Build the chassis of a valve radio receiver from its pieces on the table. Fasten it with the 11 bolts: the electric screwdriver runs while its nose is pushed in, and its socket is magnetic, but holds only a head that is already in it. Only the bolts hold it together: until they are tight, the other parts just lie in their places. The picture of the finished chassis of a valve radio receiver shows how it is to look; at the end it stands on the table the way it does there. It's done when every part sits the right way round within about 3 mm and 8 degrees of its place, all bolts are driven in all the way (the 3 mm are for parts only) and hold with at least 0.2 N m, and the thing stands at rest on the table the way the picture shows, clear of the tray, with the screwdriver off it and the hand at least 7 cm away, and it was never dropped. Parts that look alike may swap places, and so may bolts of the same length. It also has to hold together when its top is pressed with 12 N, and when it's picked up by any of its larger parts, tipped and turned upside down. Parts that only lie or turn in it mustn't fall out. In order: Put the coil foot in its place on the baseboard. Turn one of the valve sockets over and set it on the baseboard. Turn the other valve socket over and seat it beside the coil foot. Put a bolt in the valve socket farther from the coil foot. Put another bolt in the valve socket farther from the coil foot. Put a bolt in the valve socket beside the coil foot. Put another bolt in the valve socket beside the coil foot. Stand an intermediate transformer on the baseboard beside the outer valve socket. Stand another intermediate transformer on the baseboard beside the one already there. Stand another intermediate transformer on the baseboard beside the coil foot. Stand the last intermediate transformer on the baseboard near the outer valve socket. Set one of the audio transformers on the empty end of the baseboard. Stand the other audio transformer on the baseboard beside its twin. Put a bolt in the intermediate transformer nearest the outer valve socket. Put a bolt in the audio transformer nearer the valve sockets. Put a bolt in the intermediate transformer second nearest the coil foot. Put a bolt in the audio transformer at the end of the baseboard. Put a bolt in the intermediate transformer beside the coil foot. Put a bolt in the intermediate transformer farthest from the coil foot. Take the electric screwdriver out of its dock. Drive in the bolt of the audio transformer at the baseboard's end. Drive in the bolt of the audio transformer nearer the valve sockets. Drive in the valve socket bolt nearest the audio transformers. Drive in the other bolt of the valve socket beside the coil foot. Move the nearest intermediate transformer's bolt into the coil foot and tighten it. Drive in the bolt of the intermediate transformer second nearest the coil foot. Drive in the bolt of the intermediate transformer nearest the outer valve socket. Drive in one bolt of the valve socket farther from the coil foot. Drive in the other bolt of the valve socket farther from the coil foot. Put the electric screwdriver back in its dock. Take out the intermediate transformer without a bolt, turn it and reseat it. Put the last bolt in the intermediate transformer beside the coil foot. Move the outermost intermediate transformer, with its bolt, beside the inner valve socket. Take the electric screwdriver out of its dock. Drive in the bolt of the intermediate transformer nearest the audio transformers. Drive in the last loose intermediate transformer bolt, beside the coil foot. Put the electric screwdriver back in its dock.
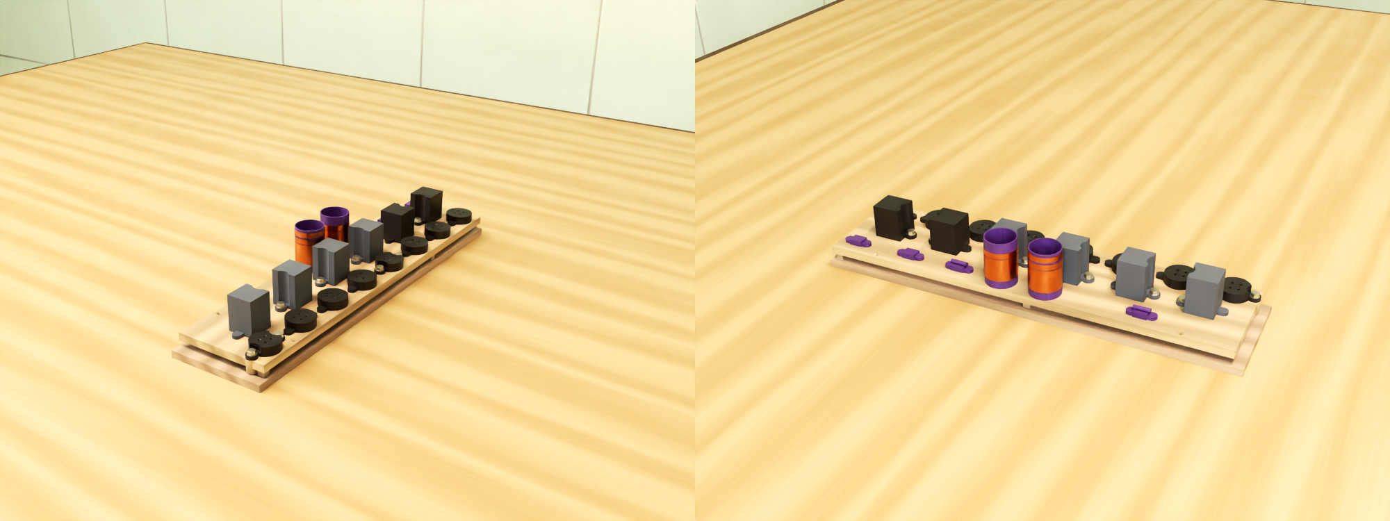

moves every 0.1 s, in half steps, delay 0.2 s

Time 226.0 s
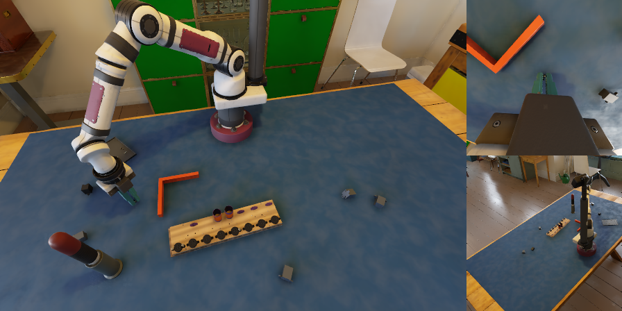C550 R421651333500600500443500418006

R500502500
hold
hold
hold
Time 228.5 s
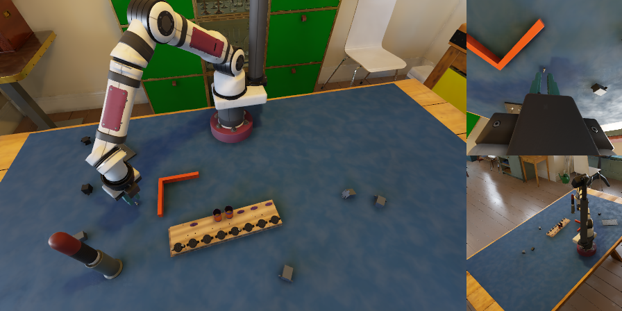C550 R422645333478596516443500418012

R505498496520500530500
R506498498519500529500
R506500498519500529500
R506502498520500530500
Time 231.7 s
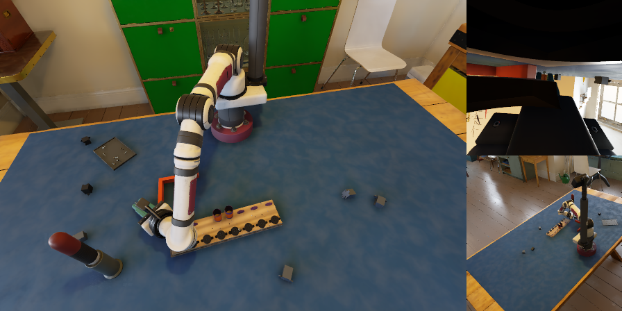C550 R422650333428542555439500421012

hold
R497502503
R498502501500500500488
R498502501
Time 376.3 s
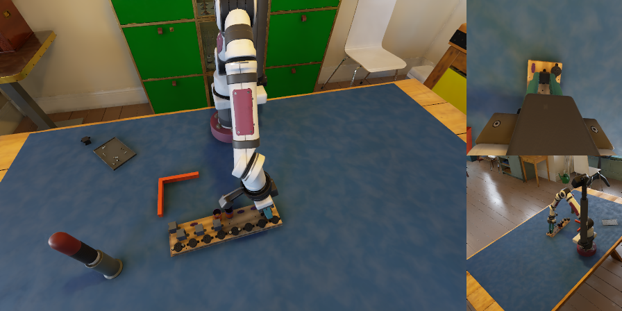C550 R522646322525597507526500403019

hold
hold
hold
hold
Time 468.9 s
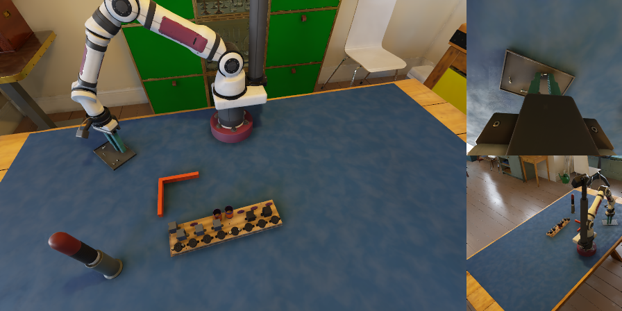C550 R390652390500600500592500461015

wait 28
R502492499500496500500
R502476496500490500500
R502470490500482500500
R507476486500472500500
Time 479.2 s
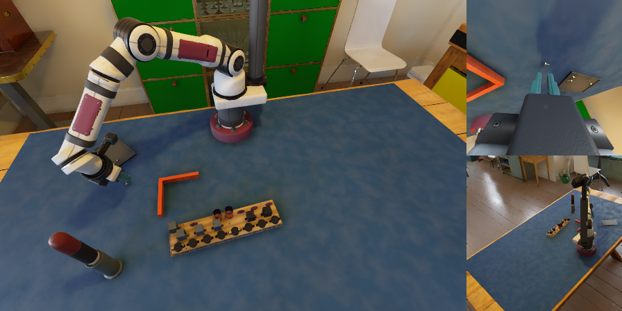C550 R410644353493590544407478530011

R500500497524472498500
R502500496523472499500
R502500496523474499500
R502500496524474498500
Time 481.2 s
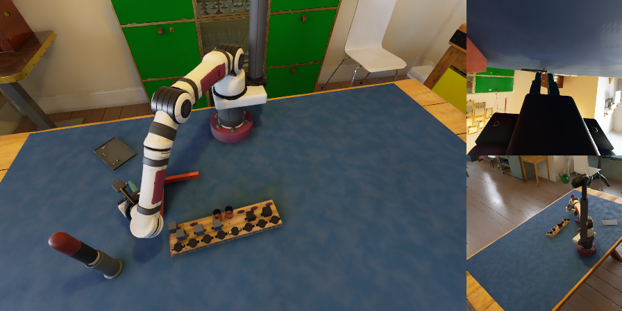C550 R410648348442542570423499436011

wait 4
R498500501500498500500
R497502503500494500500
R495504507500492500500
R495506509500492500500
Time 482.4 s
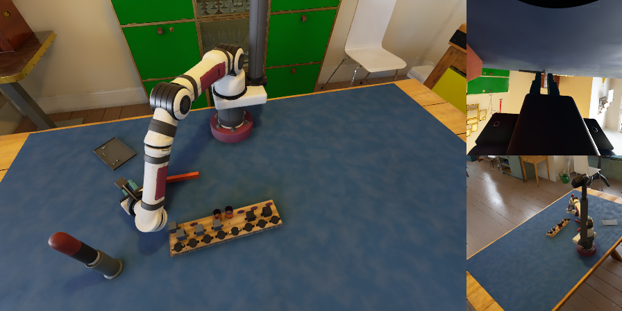C550 R409650350438542566427499432011

R494506508
R494504508
R494504505
R495504504
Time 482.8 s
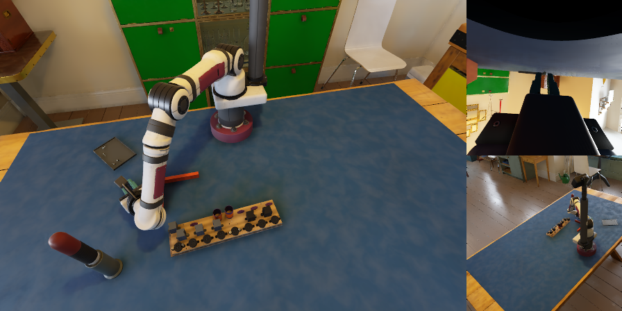C550 R407651352438542566427499432011

R497502503
hold
R498500501
R498500501500500500488
hold
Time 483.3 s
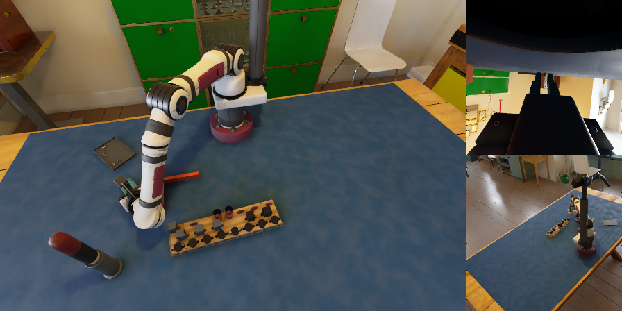C550 R407651353438542566427499432011

hold
hold
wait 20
R502494499
R507472496499498496500
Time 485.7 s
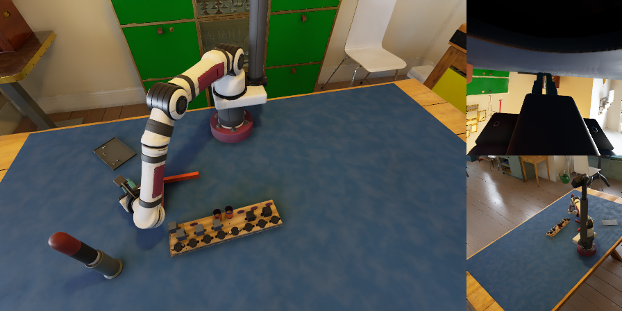C550 R406651353438542566427499432006

R515452490498494488500
R528452480496488480500
R540462470494484474500
R546470465491482471500
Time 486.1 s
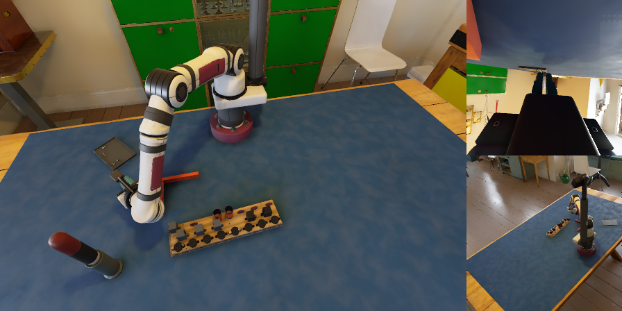C550 R410643351438549562431504428006

R546478465492482468500
R546482465492480468500
R545486463492480468500
R546490462492480468500
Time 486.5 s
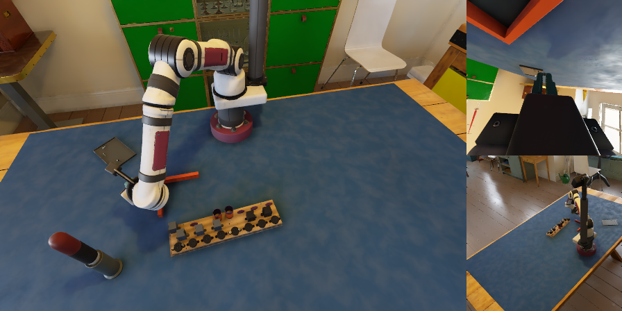C550 R418638344442563551442512420006

R546490462492482468500
R546492462492482468500
R548492463490480466500
R549494465490480466500
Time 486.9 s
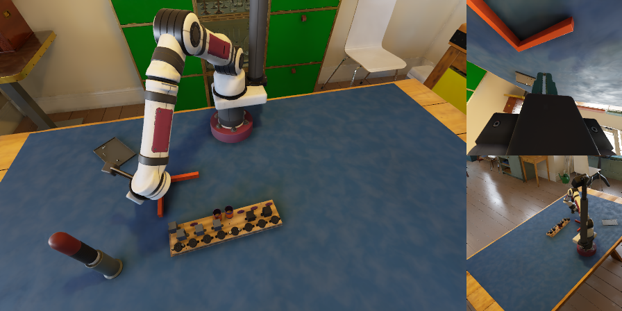C550 R428636336452578539458518411006

R549496465492480468500
R550496464492480468500
R550498464490480466500
R550498464490480466500
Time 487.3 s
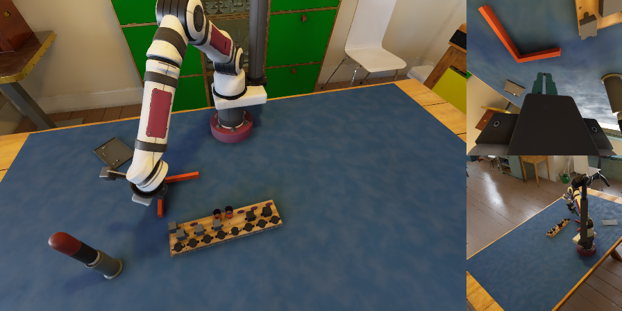C550 R440634327468591526479520404006

R552500462490480466500
R553502464490480466500
R552502465490480466500
R550504464490480466500
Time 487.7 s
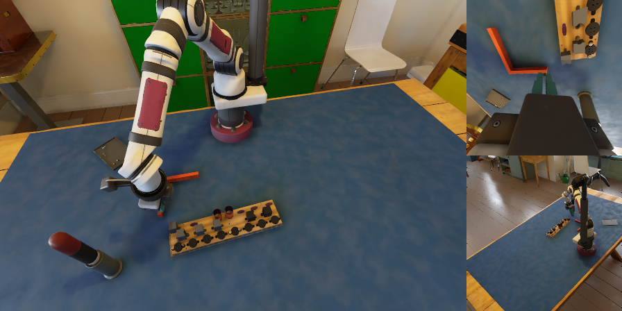C550 R450634321485597518496517402006

R550508464490480466500
R550512466490480466500
R549518468492482468500
R541528471491484474500
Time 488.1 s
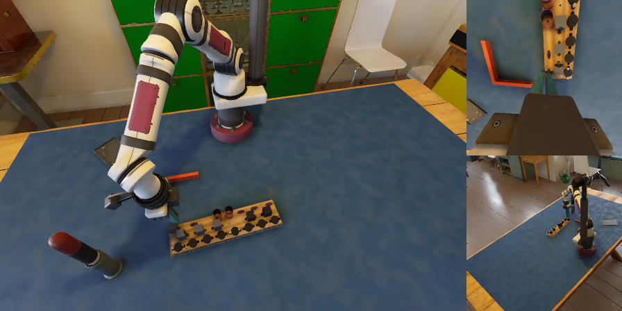C550 R461635313506599511514510402006

R530538480493488479500
R515540490495494488500
R505534496
R500520500499500498500
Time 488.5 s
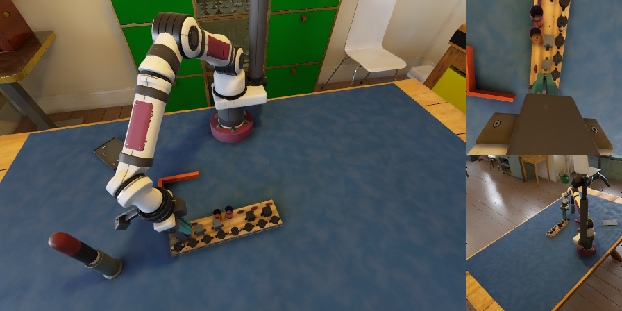C550 R469641308522597508526503403006

hold
hold
hold
hold
hold
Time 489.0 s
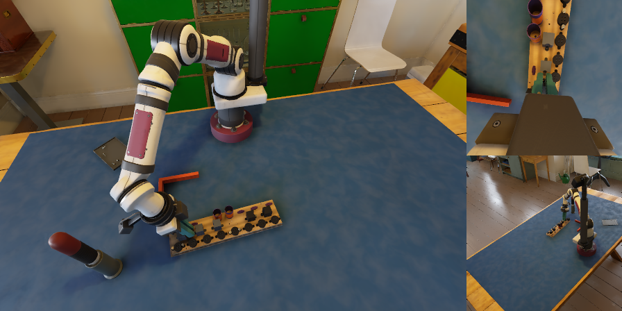C550 R469645308523597508526501403006

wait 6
R503500500
R506502501
R504502499
R502502499
hold
R501502502
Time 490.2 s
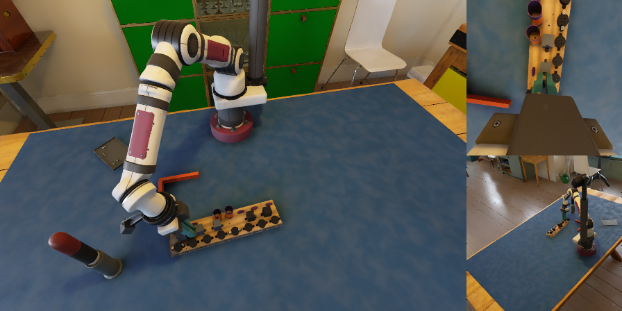C550 R469645308523597508526501403006

hold
hold
R502500499
R502502499
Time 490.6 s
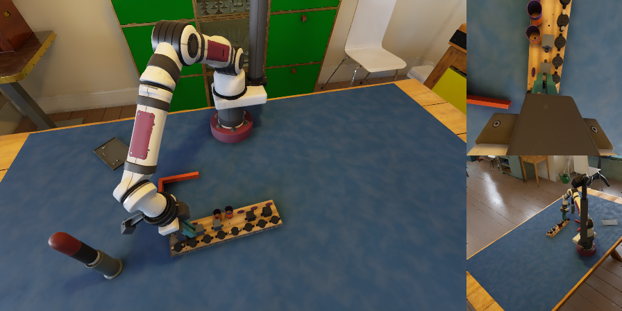C550 R470646308523597508526501403006

R500504500
hold
R500502500
R500504500
hold
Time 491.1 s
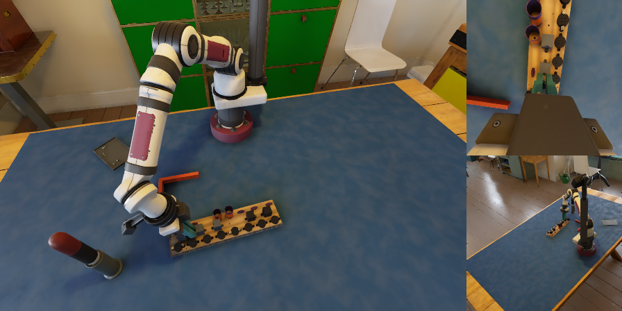C550 R470646308523597508526501403006

hold
hold
hold
hold
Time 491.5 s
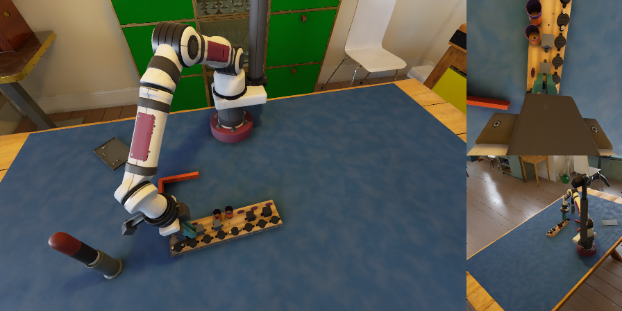C550 R470647308523597507526501403006

hold
hold
hold
hold
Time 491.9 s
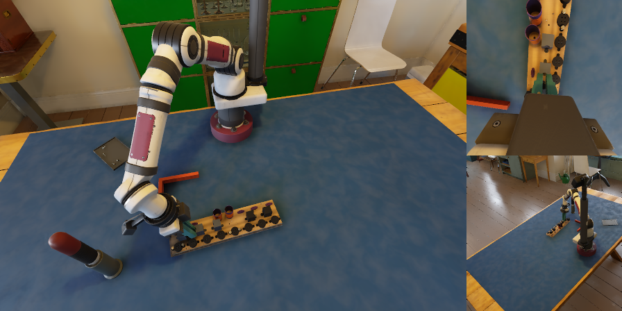C550 R470647308523597507526501403006

hold
hold
hold
hold
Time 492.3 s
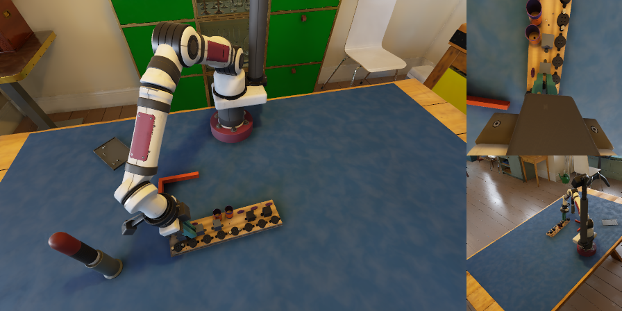C550 R470647308523597507526501403006

hold
hold
hold
hold
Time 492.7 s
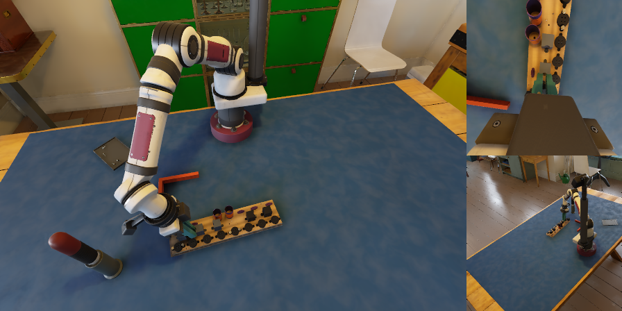C550 R470647308523597507526501403006

hold
hold
hold
hold
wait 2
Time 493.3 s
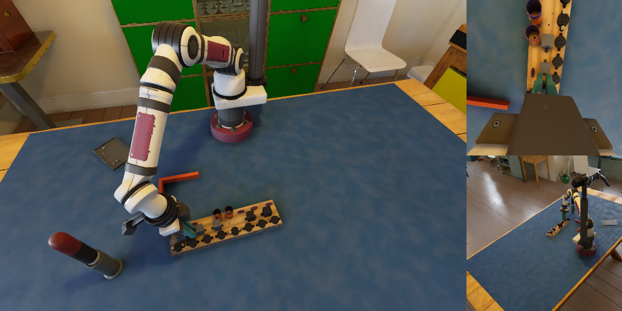C550 R470647308523597507526501403006

hold
hold
hold
hold
hold
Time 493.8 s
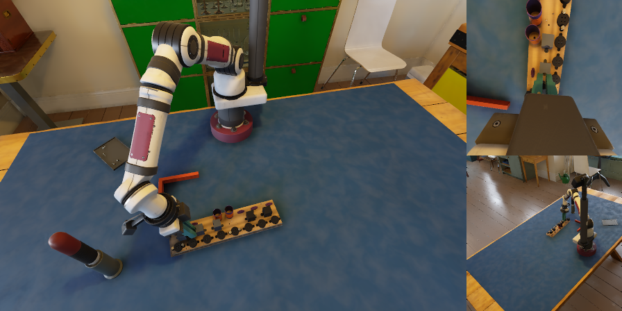C550 R470647308523597507526501403006

hold
hold
hold
hold
hold
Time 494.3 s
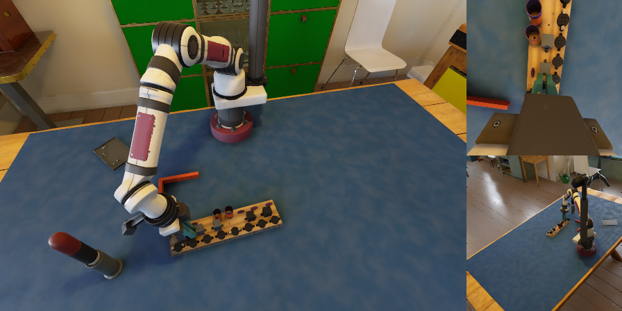C550 R470647308523597507526501403006

hold
hold
hold
hold
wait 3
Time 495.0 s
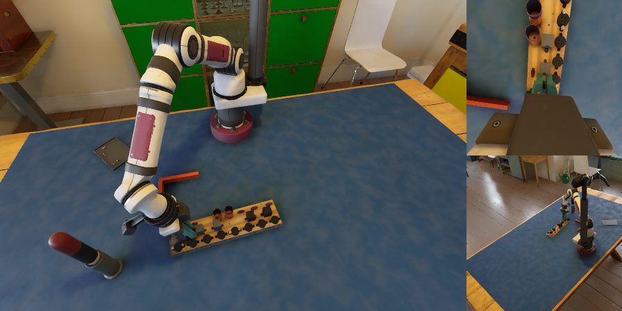C550 R470647308523597507526501403006

hold
hold
hold
hold
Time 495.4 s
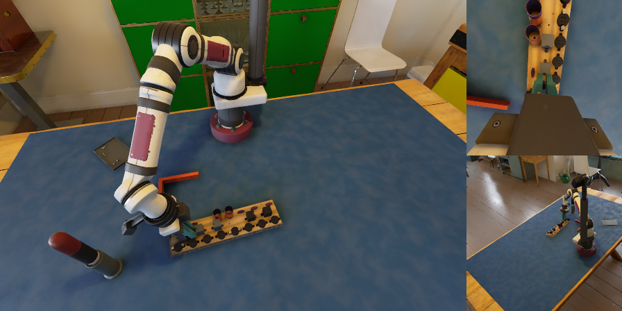C550 R470647308523597507526501403006

R500500500
R500498500
hold
R499498498500500500514
R499498498500500500504
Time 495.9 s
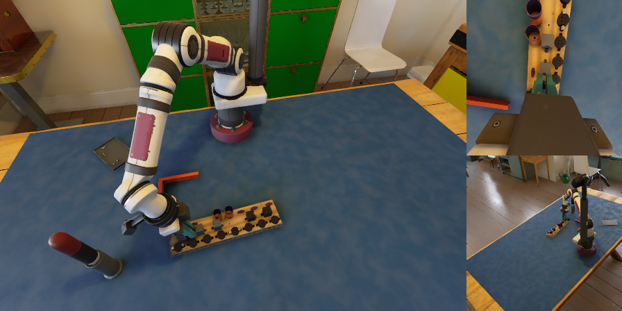C550 R470646308523597508526501403006

R500500500
hold
hold
R500486500
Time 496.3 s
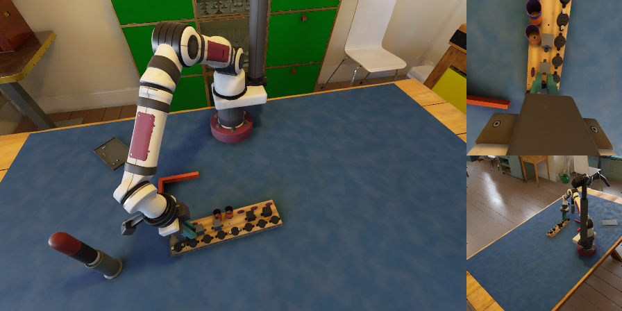C550 R470646308523597508526501403010

R498462501
R479456507501510502500
R452468511503524503500
R433482513503532503500
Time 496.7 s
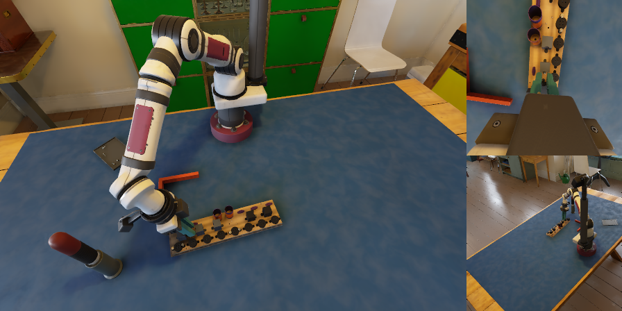C550 R469641308523597507525501403010

R426490517503534503500
R424492521505534503500
R424494521505536503500
R425498523504536505500
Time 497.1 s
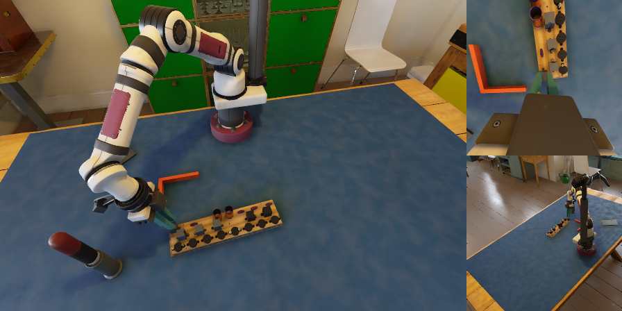C550 R455637312522597504502503400010

R426500527504536507500
R427500531505536506500
R427500534504534505500
R426502535504534505500
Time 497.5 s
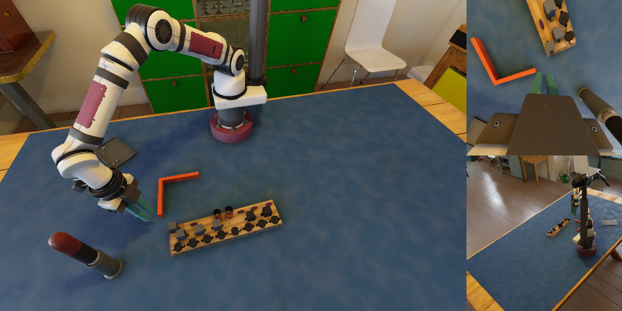C550 R437637318520598501471506404010

R427504537504536505500
R431504542504536505500
R435504543504536505500
R436504545505536506500
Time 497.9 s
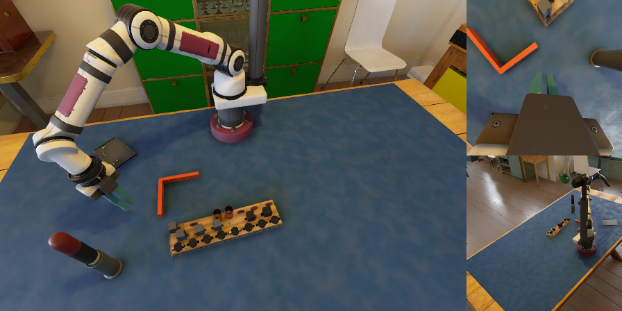C550 R423637325517598498450507414010

R436504548505534506500
R437504552504534505500
R436504555504536505500
R437504559504536505500
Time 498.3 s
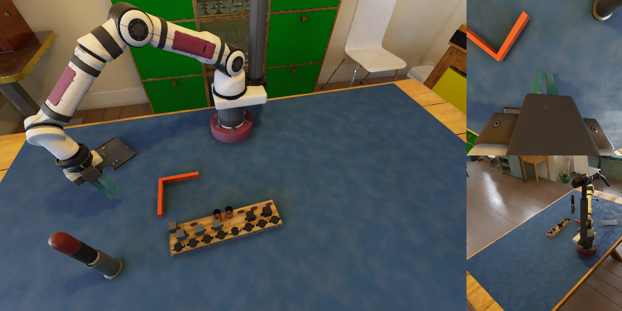C550 R409638335514599497429508430010

R442506561504534505500
R446506563505534506500
R447506564505536506500
R449506568504536505500
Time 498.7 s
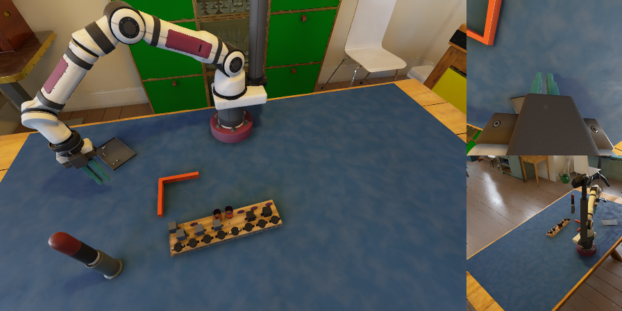C550 R395639350509599496411507455010

R452508568505536503500
R455510568505536503500
R455510571504534505500
R456510575505534506500
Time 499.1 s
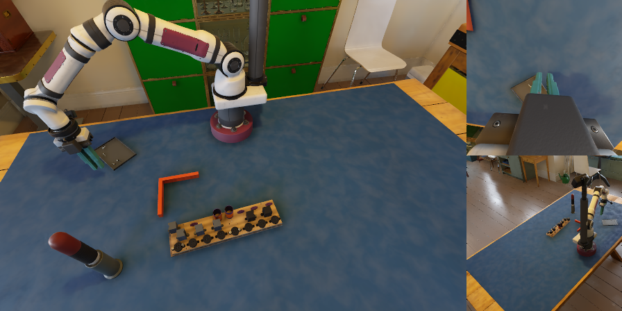C550 R385641362507600497403506478010

R460510577505536506500
R464512579504536505500
R468516578504534505500
R475522564505528503500
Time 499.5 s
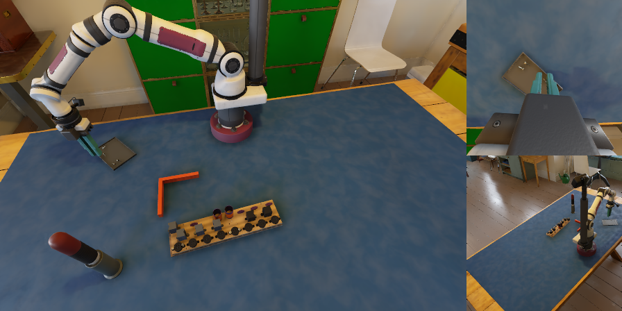C550 R376643379502600498400503504010

R484526544504518502500
R493522524501510502500
hold
hold
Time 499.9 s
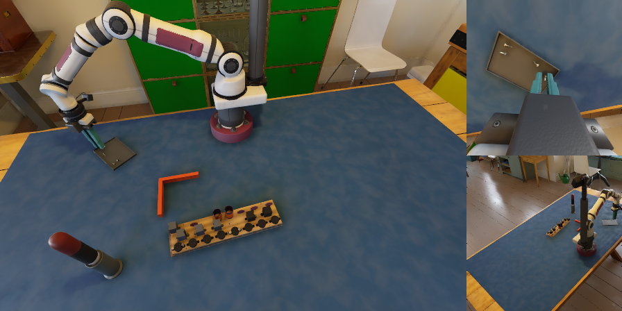C550 R372648391501600499403501523010

hold
R500500500
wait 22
R499504498
R499510498
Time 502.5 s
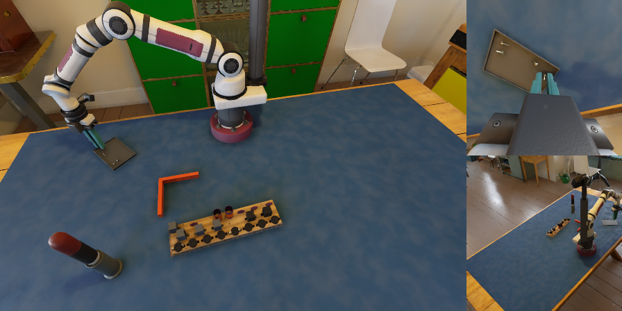C550 R372648391500600500403500523010

R499512498
R499512498
R499512498
R499510498
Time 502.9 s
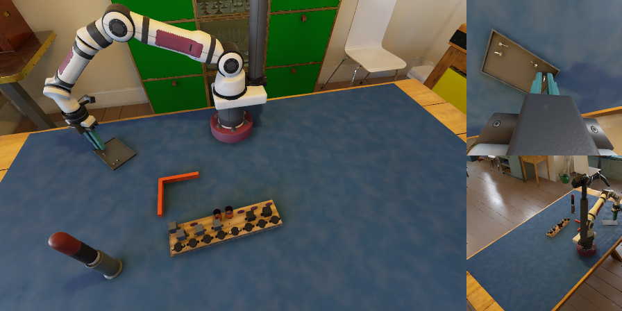C550 R371650391500600500403500523010

R500506500
hold
hold
R500500500500500500490
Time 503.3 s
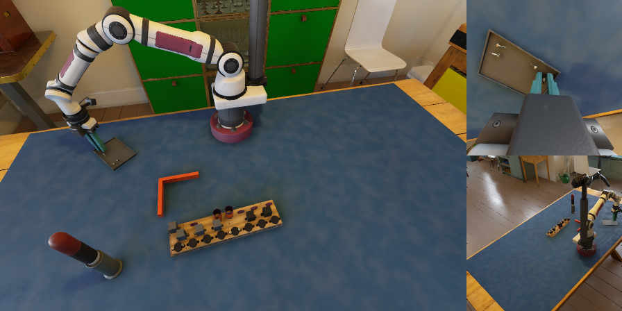C550 R371652391500600500403500523010

hold
hold
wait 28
R500494497
R503476495500498500500
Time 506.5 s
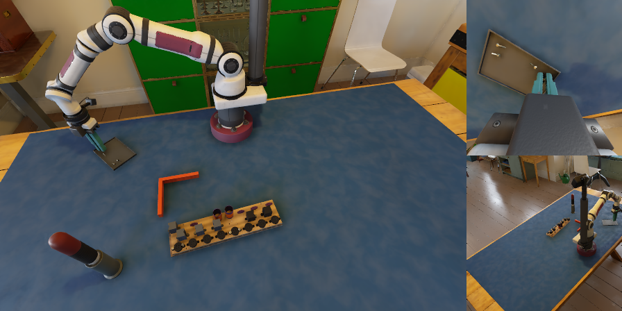C550 R371652391500600500403500523006

R512462483500492500500
R530464452500480500500
R548476427500470500500
R560484419500464497500
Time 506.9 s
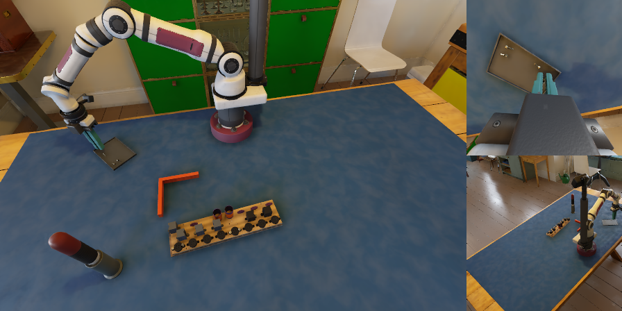C550 R373646388500600500402500519006

R567490421500464497500
R571494423499464498500
R573496425499464498500
R576496429499462498500
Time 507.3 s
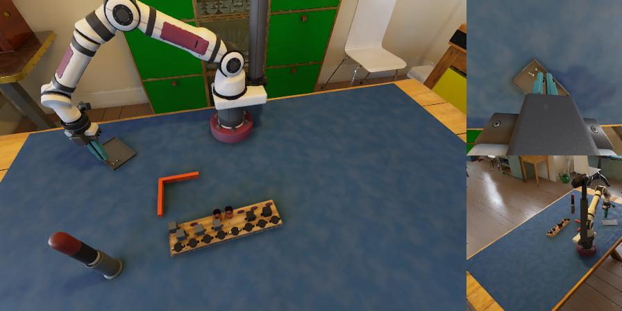C550 R388643369499600500401499489006

R577498434499462498500
R578498441497464497500
R580500447499464496500
R581500451500464497500
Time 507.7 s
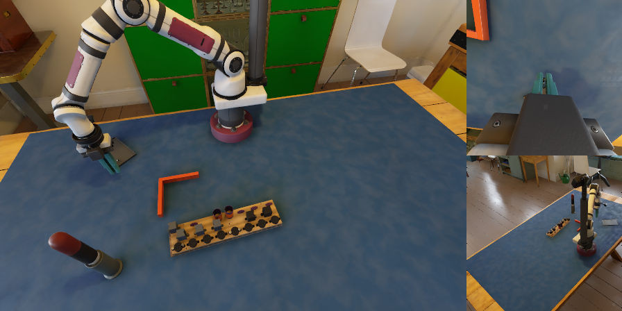C550 R405643355500600500407500463006

R582500455499464498500
R583500460499462498500
R584500464500462497500
R585502471500464497500
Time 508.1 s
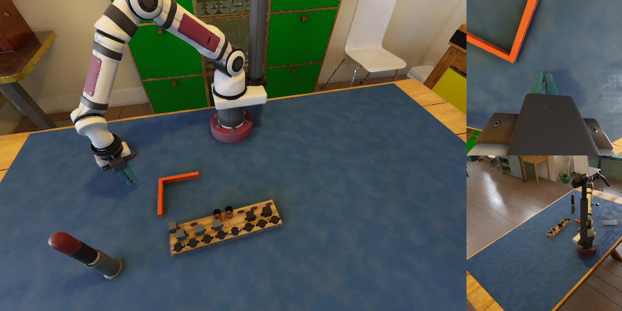C550 R420642346500600500419500442006

R585504477499464498500
R584504483499464498500
R585504484500462497500
R586504488500462497500
